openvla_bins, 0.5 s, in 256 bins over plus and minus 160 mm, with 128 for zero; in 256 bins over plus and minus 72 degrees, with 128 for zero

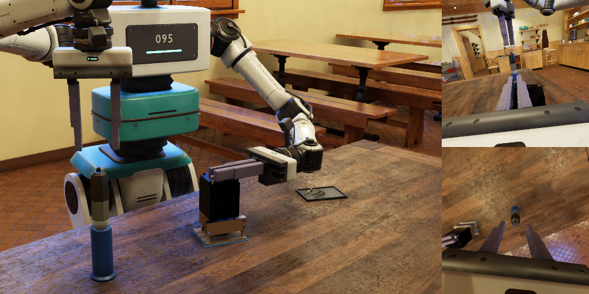R -218 -8 1016, -2 96 29, -99 3 -16, 52. L -8 56 1201, -83 13 -54, -56 -24 79, 8. Base. Camera 1311, 2 -96 -29

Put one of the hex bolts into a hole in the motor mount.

128 128 128 128 128 128 104 128 129 128 128 128 128 47 128 128 128
